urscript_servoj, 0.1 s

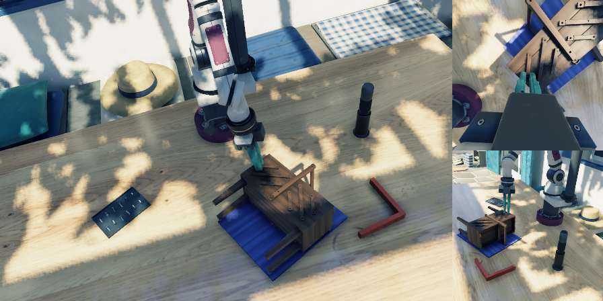R joints -2 13 129 6 39 -86, 311 46 131, 8 15 -99, 91 -42 0, 7. Camera 971 -83 947, -67 5 -74, 24 96 -14
servoj([-0.0305, 0.2333, 2.2584, 0.1013, 0.6750, -1.5057])
rq_move(231)

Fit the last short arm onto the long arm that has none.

servoj([-0.0308, 0.2361, 2.2594, 0.1036, 0.6705, -1.5057])
rq_move(187)
